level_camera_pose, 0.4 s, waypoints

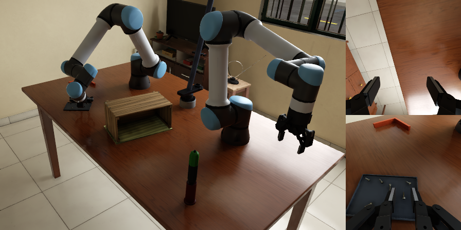R -489 831 1586, -9 64 76, 99 0 12, 28. L 458 616 909, 0 100 1, -50 -1 87, 84. Camera 1638, 2 49 87, 100 -4 0
R378708647491564576599500512028 L614654477500600501450499587084

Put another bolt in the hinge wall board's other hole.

R378709647491564576599499512024 L614654478502600501450500587084
